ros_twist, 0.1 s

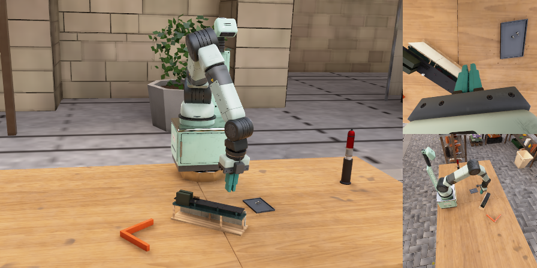R 434 8 114, -17 -4 -98, -22 98 0, 6. Camera 1820 -398 693, -94 20 -26, 20 98 3

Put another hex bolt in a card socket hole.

twist: {linear: {x: -0.057, y: 0.116, z: -0.025}, angular: {x: 0.07, y: -0.19, z: 0.67}}
gripper: {position: 0.008}
